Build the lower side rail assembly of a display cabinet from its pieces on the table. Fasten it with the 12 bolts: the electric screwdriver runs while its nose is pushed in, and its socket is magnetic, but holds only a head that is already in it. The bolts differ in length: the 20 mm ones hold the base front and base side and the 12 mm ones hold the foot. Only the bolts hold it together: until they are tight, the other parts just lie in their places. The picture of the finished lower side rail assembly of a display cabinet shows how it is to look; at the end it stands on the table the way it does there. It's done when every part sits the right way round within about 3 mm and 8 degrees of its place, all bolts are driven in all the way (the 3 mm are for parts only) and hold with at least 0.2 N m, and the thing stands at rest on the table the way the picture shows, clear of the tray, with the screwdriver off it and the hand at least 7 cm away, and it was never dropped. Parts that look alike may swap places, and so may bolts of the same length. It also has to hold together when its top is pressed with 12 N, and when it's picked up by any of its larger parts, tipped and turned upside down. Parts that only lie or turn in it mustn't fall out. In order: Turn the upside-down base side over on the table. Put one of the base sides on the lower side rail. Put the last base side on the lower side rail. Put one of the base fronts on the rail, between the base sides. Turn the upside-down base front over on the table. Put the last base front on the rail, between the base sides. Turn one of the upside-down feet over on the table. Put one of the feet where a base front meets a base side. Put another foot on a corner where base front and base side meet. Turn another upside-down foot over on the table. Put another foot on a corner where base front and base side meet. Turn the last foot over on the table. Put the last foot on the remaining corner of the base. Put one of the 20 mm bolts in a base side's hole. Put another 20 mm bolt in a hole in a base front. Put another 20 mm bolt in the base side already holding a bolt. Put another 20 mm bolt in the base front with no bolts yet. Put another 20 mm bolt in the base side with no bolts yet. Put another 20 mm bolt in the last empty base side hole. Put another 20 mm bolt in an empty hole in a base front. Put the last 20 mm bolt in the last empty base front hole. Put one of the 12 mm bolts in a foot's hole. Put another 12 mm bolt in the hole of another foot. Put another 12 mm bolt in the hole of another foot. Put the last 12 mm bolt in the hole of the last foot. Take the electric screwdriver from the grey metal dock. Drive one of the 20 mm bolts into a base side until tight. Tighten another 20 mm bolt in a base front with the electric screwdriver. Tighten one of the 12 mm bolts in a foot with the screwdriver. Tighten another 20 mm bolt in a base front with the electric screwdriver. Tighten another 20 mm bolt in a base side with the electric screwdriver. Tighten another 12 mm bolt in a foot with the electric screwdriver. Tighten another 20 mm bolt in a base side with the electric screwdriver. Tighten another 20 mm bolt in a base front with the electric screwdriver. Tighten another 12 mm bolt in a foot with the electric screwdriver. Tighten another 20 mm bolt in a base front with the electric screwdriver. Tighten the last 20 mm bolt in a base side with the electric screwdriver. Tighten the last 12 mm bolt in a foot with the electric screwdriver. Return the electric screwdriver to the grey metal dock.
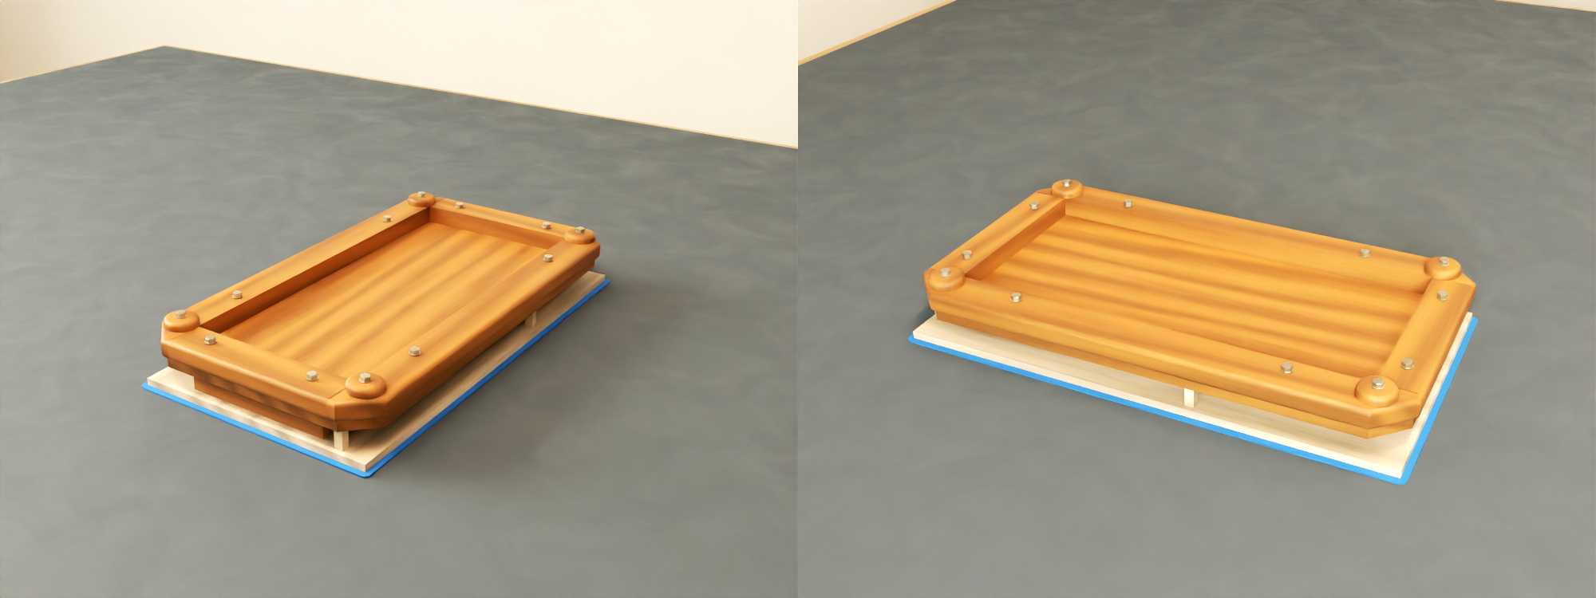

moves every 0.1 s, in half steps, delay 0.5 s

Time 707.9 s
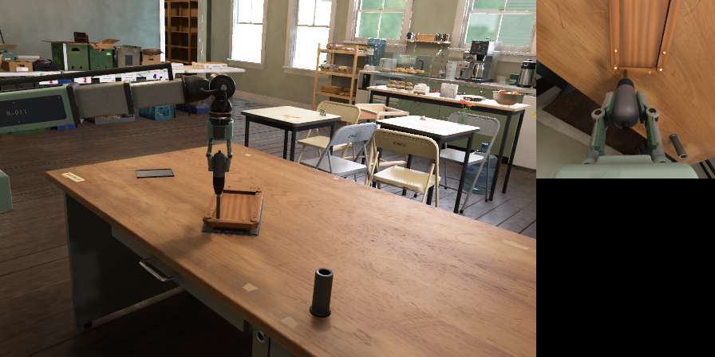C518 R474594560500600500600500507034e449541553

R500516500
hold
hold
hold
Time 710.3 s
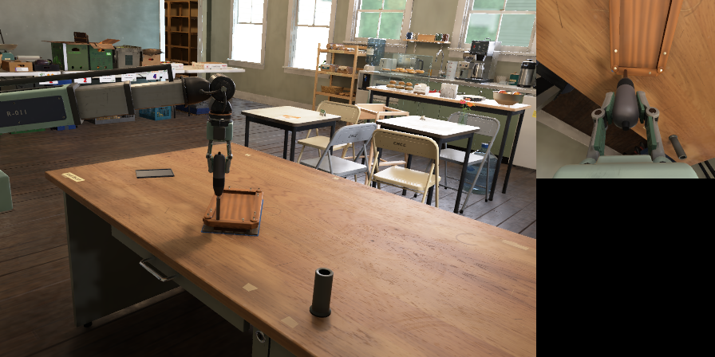C518 R474595560500600500600500507034e449542553

hold
hold
hold
hold
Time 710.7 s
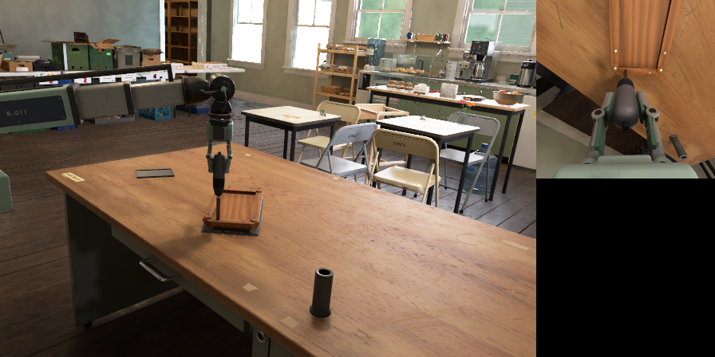C518 R474595560500600500600500507034e449542553

hold
hold
hold
hold
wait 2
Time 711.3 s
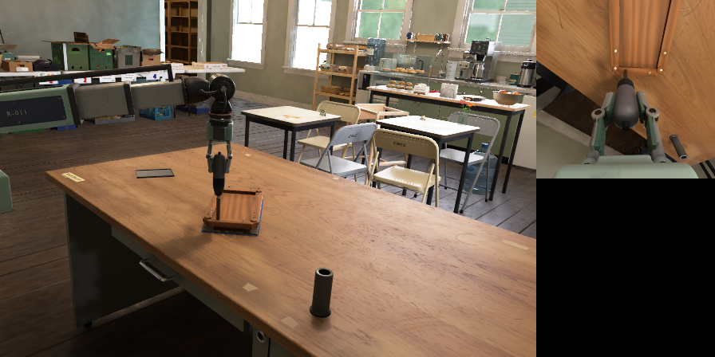C518 R474595560500600500600500507034e449542553

R502514501
R502512501
R500506500
R499498502
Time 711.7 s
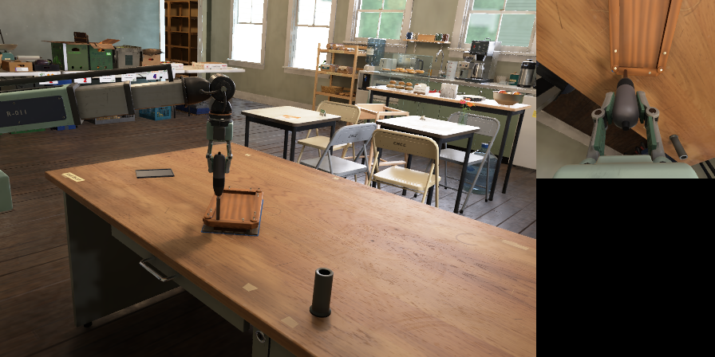C518 R474595560500600500600500507034e449542553

R497490500
R497482500
R497478500
R499474502
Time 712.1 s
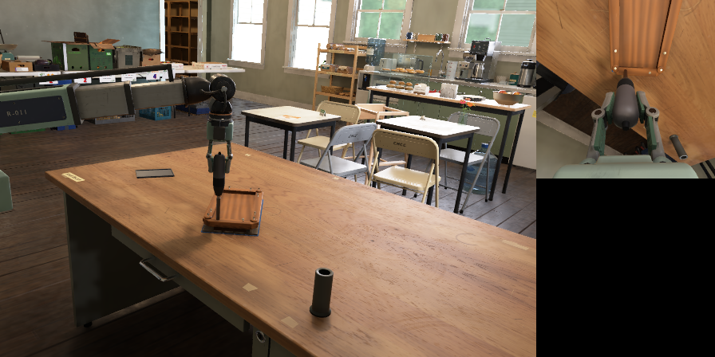C518 R474595560500600500600500507034e449542553

R499470502
R502474501
R496474509
R489472519
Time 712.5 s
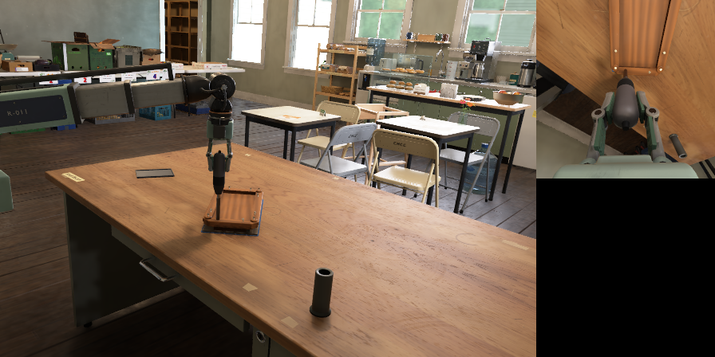C518 R473593560499600500600501507034e448540553

R477470543
R467466560
R465468566
R468472559
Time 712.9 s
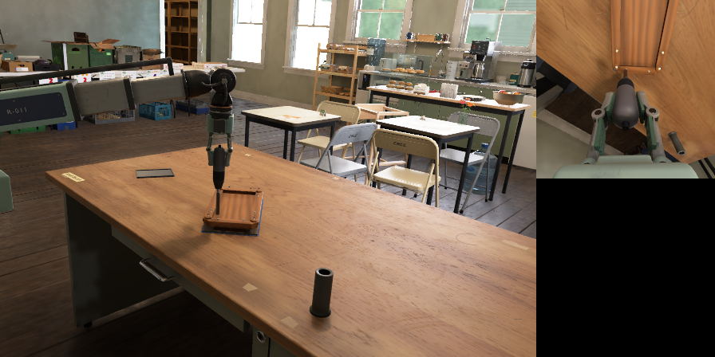C518 R473589561499600500600501507034e449536554

R480480539
hold
R496494509
hold
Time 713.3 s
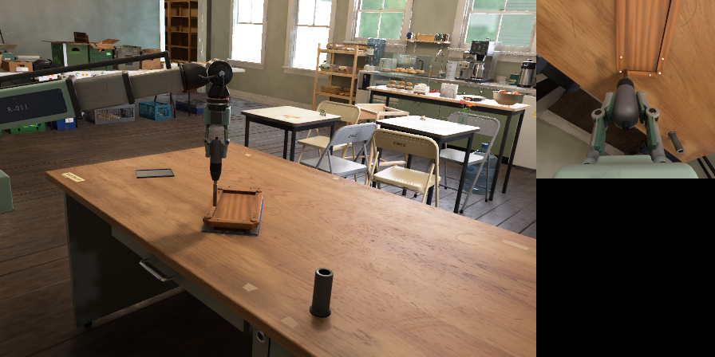C518 R469584568499600500600501507034e445532560

hold
hold
hold
hold
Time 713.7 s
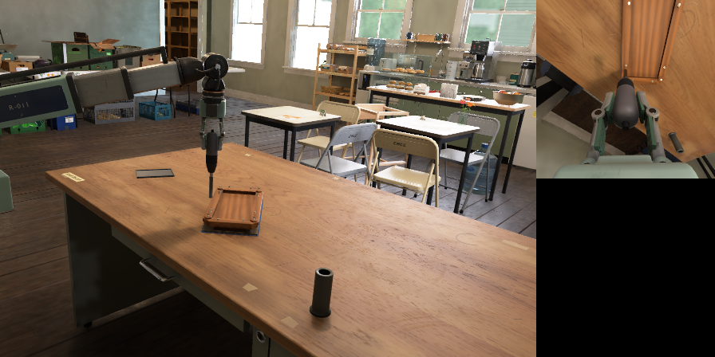C518 R467582573499600500600501507034e443530565

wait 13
R500504500
R502512501
R502530504
R502540504
R502544504
R502538504
R500526503
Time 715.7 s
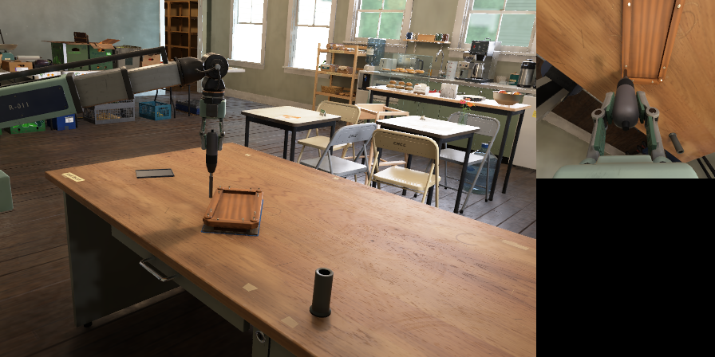C518 R467583573499600500600501507034e443531565

R499516502
R500510500
R500508500
hold
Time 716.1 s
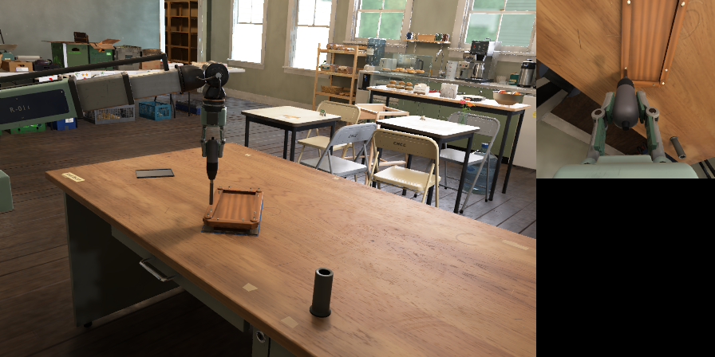C518 R467589574499600500600501507034e443537565

hold
R498502499
hold
R498500499
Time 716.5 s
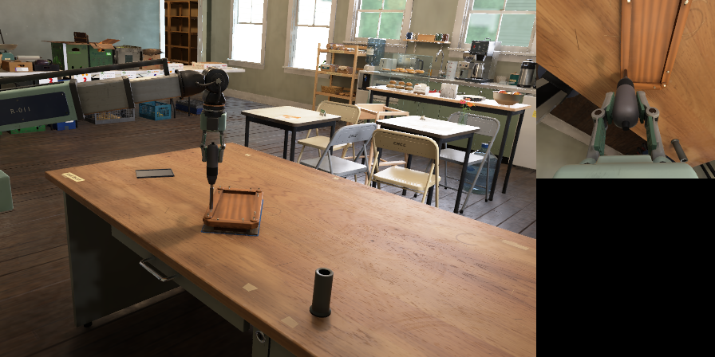C518 R467592574499600500600501507034e443539565

hold
hold
hold
hold
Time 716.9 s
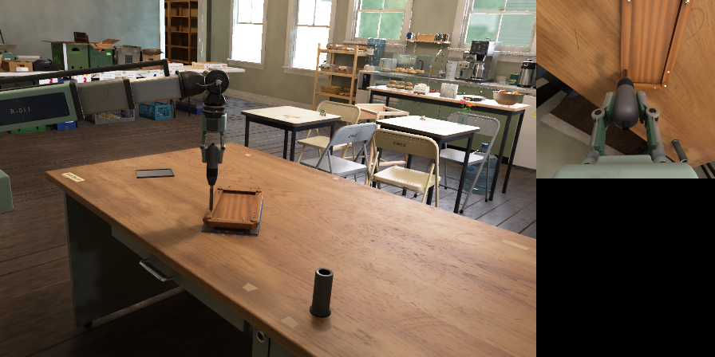C518 R467592574499600500600501507034e443539565

hold
hold
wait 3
R500502500
R500506500
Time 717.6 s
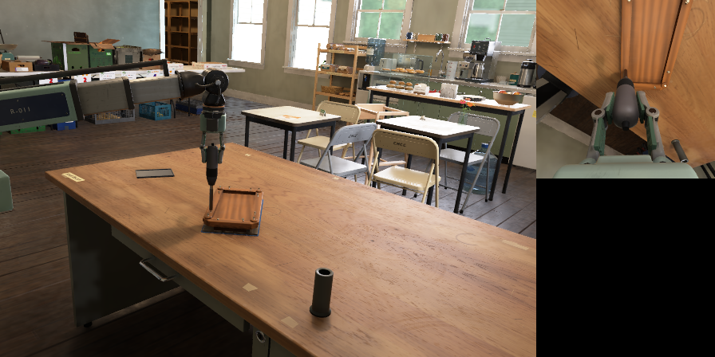C518 R467592574499600500600501507034e443539565

R500510500
R500512500
R500512500
hold
R500510500
R500512500
hold
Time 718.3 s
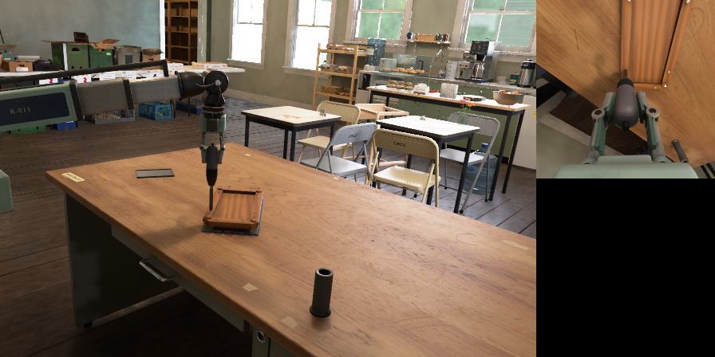C518 R467593574499600500600501507034e443540565

R500512500
R500514500
hold
hold
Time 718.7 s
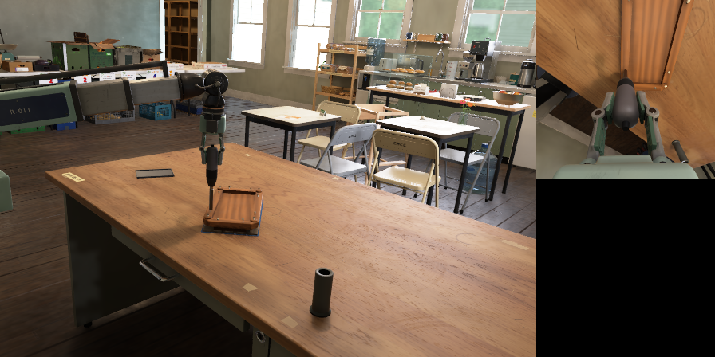C518 R467594574499600500600501507034e443540565

hold
hold
hold
R500514500
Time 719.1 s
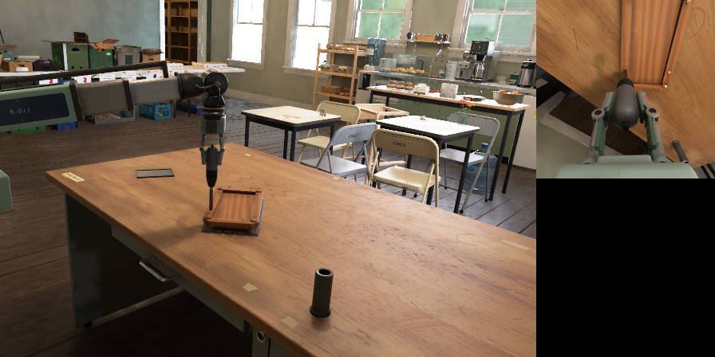C518 R467594574500600500600500507034e443541565

hold
hold
hold
R500514500
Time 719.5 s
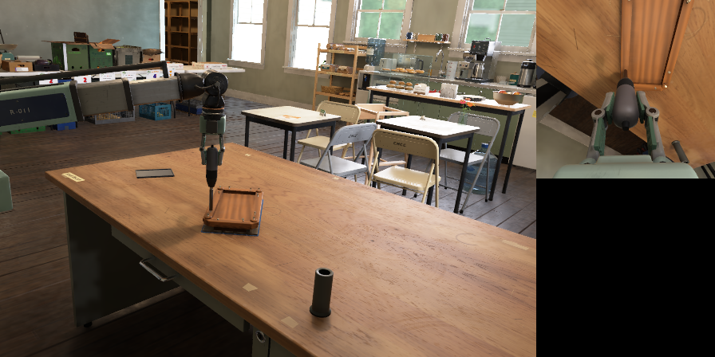C518 R467594574500600500600500507034e443541565

hold
hold
R500514500
hold
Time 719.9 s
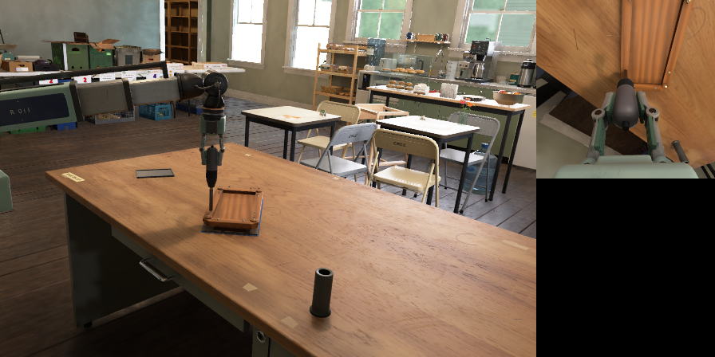C518 R467594574500600500600500507034e443541565

R500514500
hold
R502514501
hold
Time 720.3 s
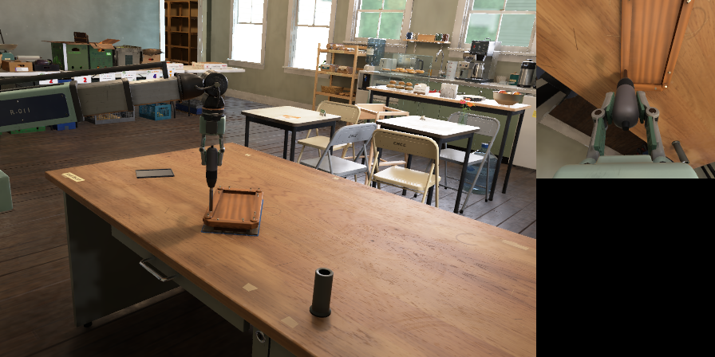C518 R467594574500600500600500507034e443541565

R502514501
R500514500
hold
R500514500
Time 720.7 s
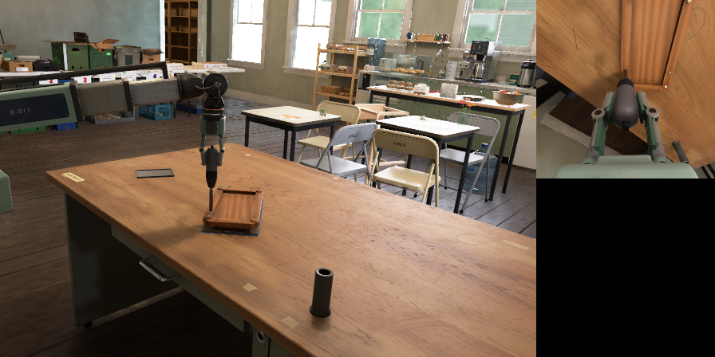C518 R467594574500600500600500507034e443541565

hold
hold
R500514500
hold
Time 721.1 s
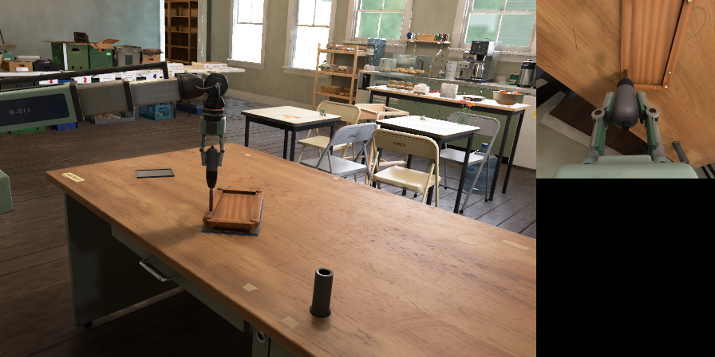C518 R467595574500600500600500507034e443541565

R500514500
hold
R500516500
hold
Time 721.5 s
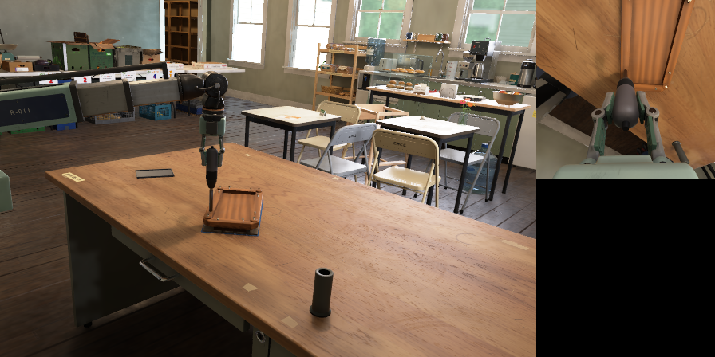C518 R467595574500600500600500507034e443541565

hold
hold
hold
hold
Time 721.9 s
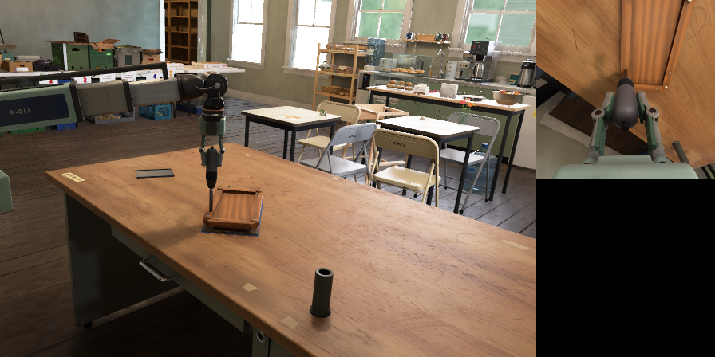C518 R467595574500600500600500507034e443542565

hold
hold
hold
hold
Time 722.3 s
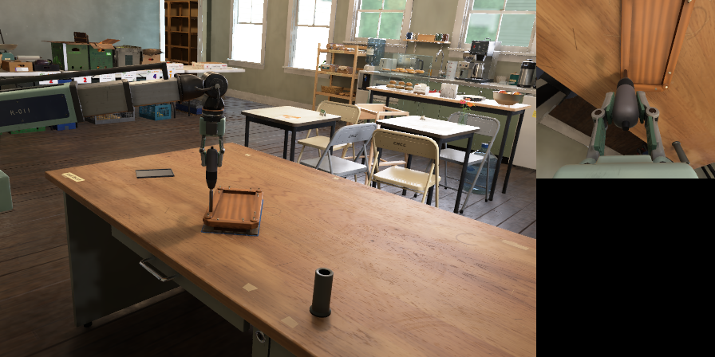C518 R467595574500600500600500507034e443542565

hold
hold
hold
hold
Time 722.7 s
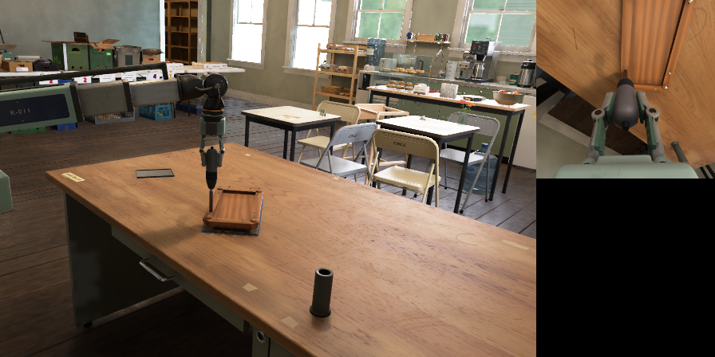C518 R467595574500600500600500507034e443542565

hold
hold
hold
hold
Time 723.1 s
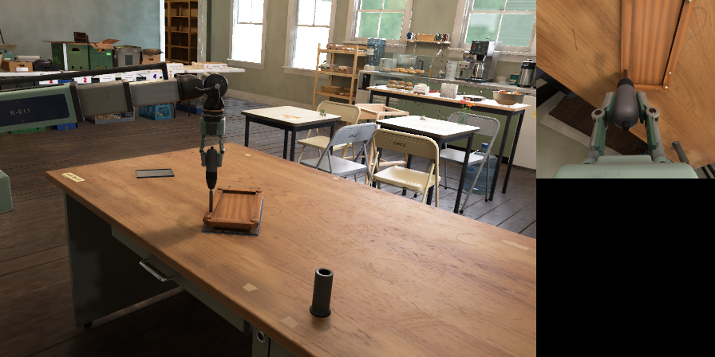C518 R467595574500600500600500507034e443542565

hold
hold
hold
hold
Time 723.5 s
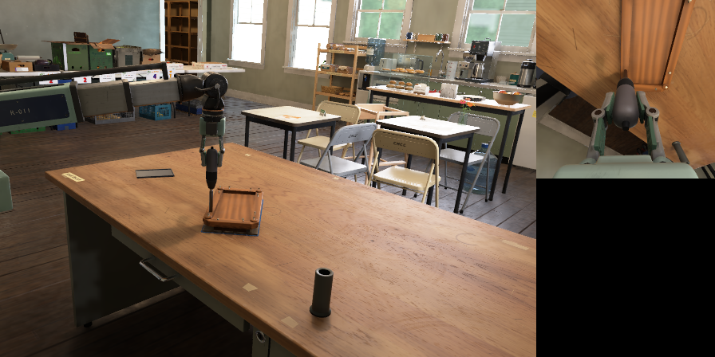C518 R467595574500600500600500507034e443542565

hold
hold
hold
hold
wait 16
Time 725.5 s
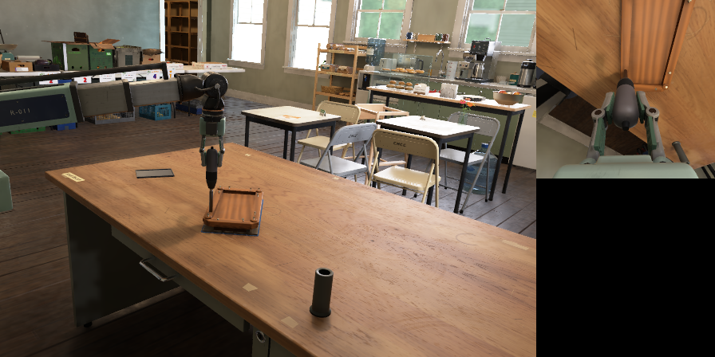C518 R467595574500600500600500507034e443542565

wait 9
R503512500
R503504500
R502496501
R500486500
R500478500
R500474500
R500466500
R500466497
R500470493
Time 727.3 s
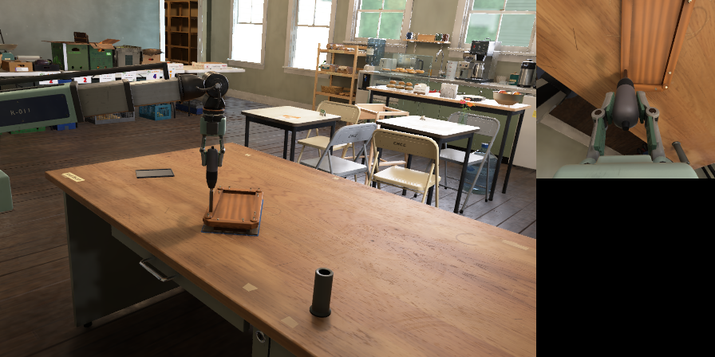C518 R467594574499600500600501507034e443541565

R498466474
R497460452
R496460436
R495462431
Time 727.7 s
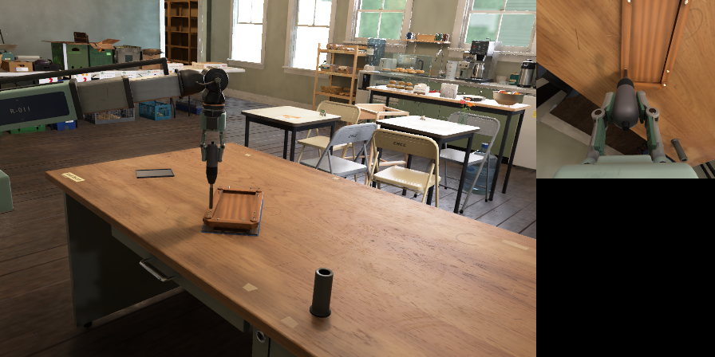C518 R467590574499600500600501507034e443537565

R495472445
R497482466
hold
hold
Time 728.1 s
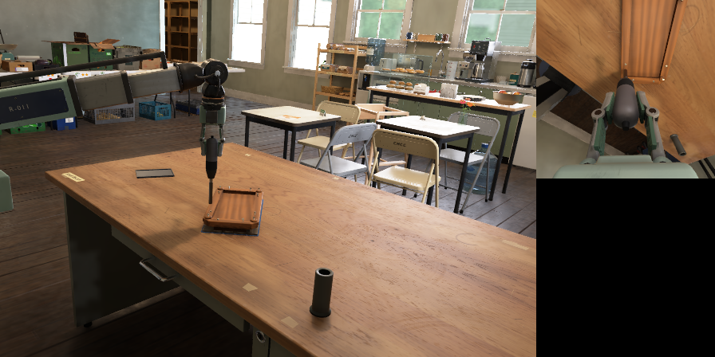C518 R467584568499600500600501507034e443533560

hold
hold
hold
hold
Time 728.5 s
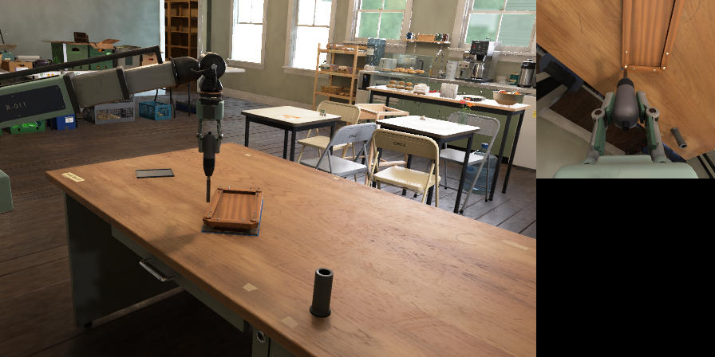C518 R466581561499600500600501507034e442530554

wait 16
R502500504497500500500
R509508511494500505500
R517518522487500511500
R527528531481502516500
R533534540478502521500
R534536541478500521500
R529536535480500518500
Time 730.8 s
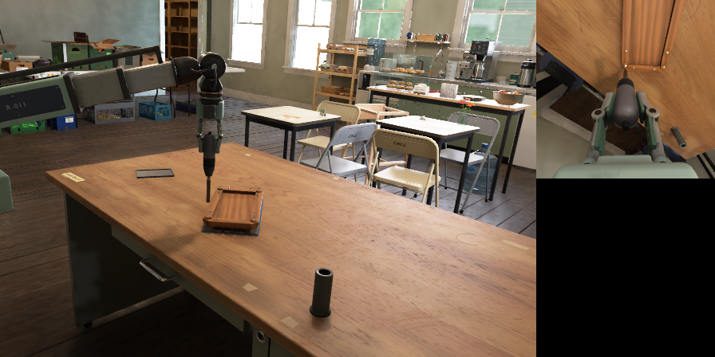C518 R466581562499600499600501507034e443530555

R520530524486498512500
R510522514
R504514505
R500506500499500502500
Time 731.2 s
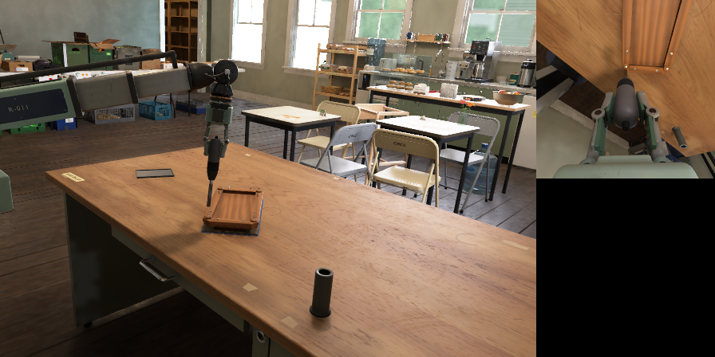C518 R472588568487598486599514505034e453535566

hold
R500498500
hold
hold
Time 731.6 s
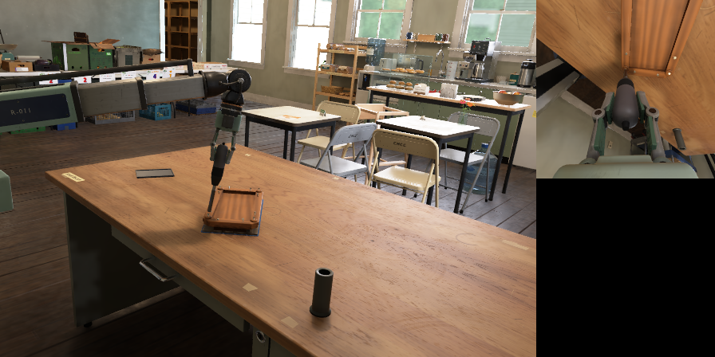C518 R474591570483597482598518505034e459539572

hold
R500498500
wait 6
R500500500
hold
R500502500
R498502499
R498504499
R498504499
hold
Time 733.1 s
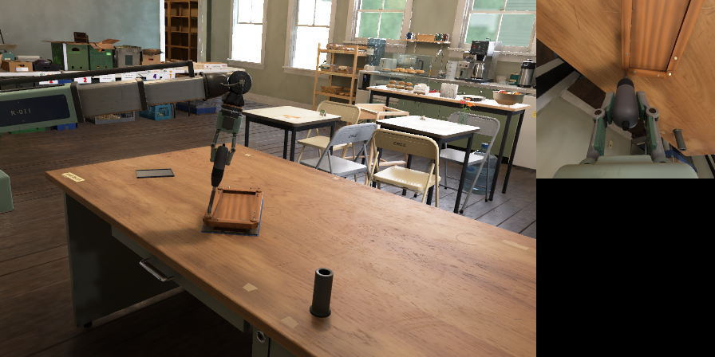C518 R474592570483597482598518505034e459540572

hold
hold
hold
hold
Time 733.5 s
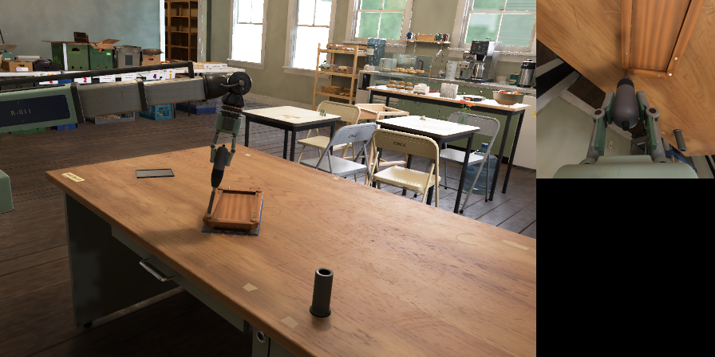C518 R473593570483597482598518505034e459541572

hold
hold
hold
hold
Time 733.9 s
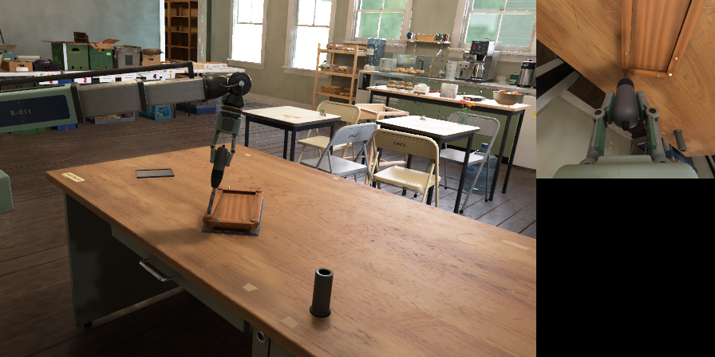C518 R474593570483597482598518505034e459541572

hold
hold
hold
hold
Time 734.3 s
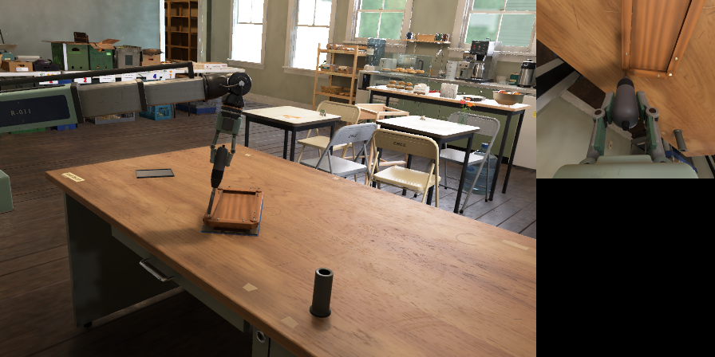C518 R474593570483597482598518505034e459541572

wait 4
R500502500502490501500
R500504500504476505500
R500504500505464506500
R500504500507456507500
R500502500509452509500
R501502498509450509500
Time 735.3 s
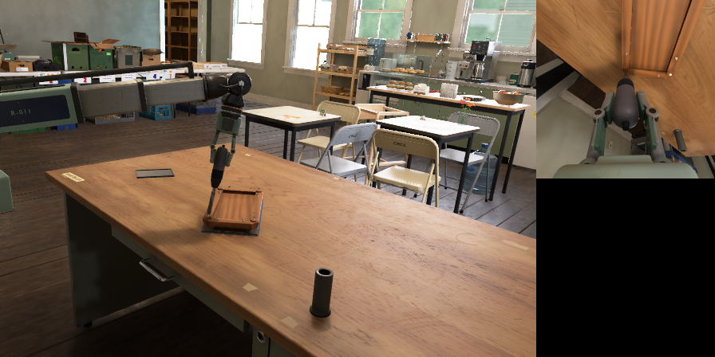C518 R473593570483597482598518506034e459541572

R501502498509450509500
R500502500509450509500
R500502500507460507500
hold
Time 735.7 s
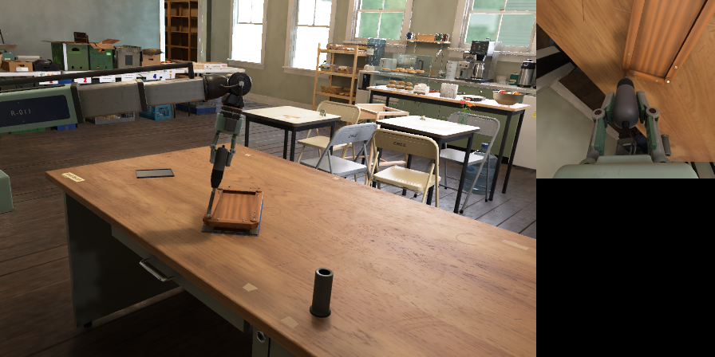C518 R473593571483597482594522527034e459541572

hold
R500498500500496500500
hold
hold
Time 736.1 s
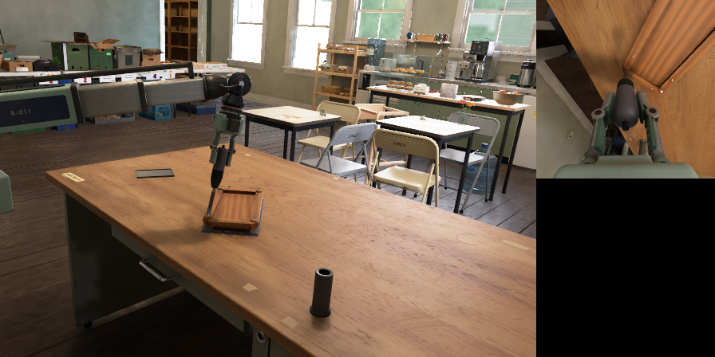C518 R473593571483597482582524552034e459541572

hold
hold
hold
hold
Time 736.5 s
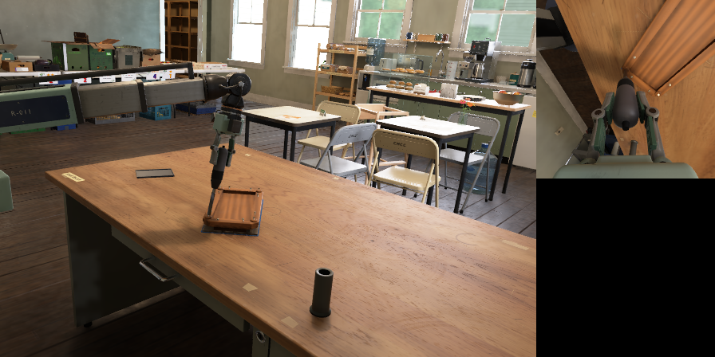C518 R473593571483597481579524556034e459541572

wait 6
R498498499
R497500498501506496500
R493500493502512494500
R491500489503520490500
R489500485504526488500
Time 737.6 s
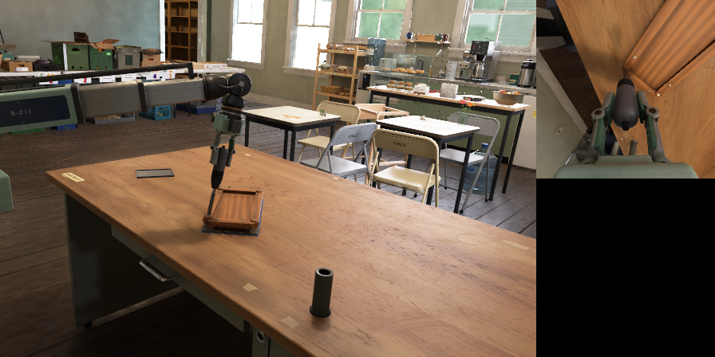C518 R473593571483597481579524556034e459541572

R485500482505530486500
R485500482508532486500
R484500481508532486500
R484500484506532487500
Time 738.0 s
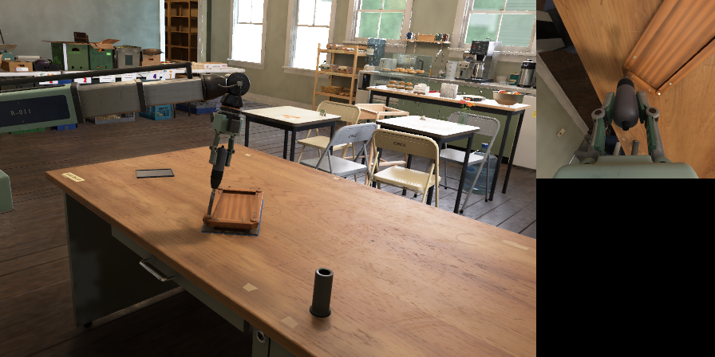C518 R472593570485598484584521551034e457541570

R484502484506534487500
R484502484506534487500
R484502481508534489500
R485502482508532489500
